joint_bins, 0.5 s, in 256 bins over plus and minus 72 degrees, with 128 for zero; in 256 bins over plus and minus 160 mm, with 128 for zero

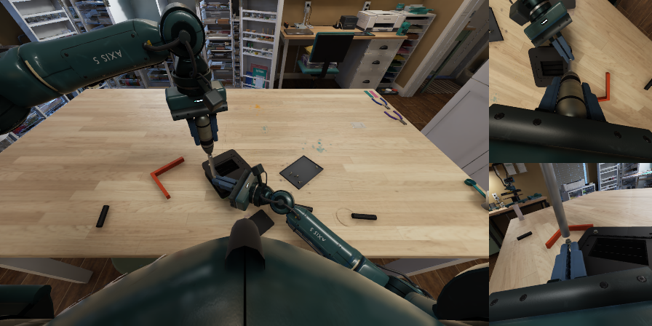R joints 12 18 -43 102 -104 25 -54, 428 85 840, 42 90 -11, 91 -42 0, 3. L joints 97 31 -82 101 -81 100 -88, 434 95 1008, -1 -1 -100, -34 94 0, 33. Torso joints 352. Base. Head 0 48. Camera 107 0 1278, 67 0 -74, 0 -100 0

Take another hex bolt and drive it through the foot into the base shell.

128 128 128 128 128 128 128 13 126 128 127 129 126 126 128 0 128 128 128 128 128 128
